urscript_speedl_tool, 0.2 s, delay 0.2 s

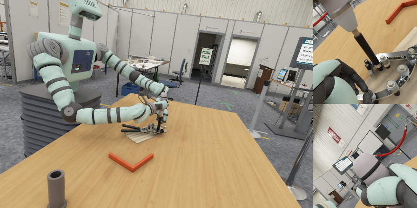R 74 257 922, 12 -11 99, 99 -8 -13, 0, tips 31 55 86, 16 28 62, 4 27 61. L 75 412 940, -19 97 -12, -55 0 84, 0, tips 14 -31 90, 16 -46 91, 5 -36 62. Base. Camera 449, 4 30 95, 99 -14 0

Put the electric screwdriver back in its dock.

speedl(in_tool([0.045, 0.003, 0.008, 0.00, 0.00, 0.00]), a=5) # right
rq_move(255) # right
set_thumb([0.000, 0.000, 0.000]) # right
set_index([0.000, 0.000, 0.000]) # right
set_middle([0.005, 0.000, 0.000]) # right
speedl(in_tool([0.003, -0.003, -0.006, 0.00, 0.00, 0.00]), a=5) # left
rq_move(253) # left
set_thumb([0.000, 0.000, 0.000]) # left
set_index([-0.002, -0.007, 0.007]) # left
set_middle([0.000, 0.000, 0.000]) # left
set_base([0.000, 0.000, 0.00])
